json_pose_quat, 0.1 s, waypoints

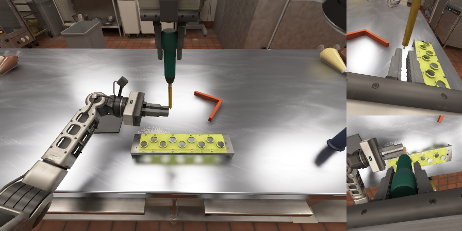R 487 9 286, 2 1 -100, 0 -100 -1, 34. L 484 27 99, 0 -99 -13, -100 0 0, 10. Base. Head 0 45. Camera 122 0 440, 71 0 -71, 0 -100 0
{"right": {"position": [0.487, 0.009, 0.286], "rotation": [0.003, -1.000, 0.001, -0.011], "gripper": 0.034}, "left": {"position": [0.484, 0.027, 0.099], "rotation": [0.467, 0.531, -0.533, 0.464], "gripper": 0.010}, "base": [0.000, 0.000, 0.000], "head": [0.002, 0.784]}

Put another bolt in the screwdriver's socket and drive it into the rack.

{"right": {"position": [0.454, -0.046, 0.268], "rotation": [0.001, -1.000, 0.003, -0.004], "gripper": 0.025}, "left": {"position": [0.412, -0.014, 0.086], "rotation": [0.378, 0.597, -0.599, 0.376]}, "base": [0.001, 0.000, 0.000], "head": [-0.002, 0.771]}
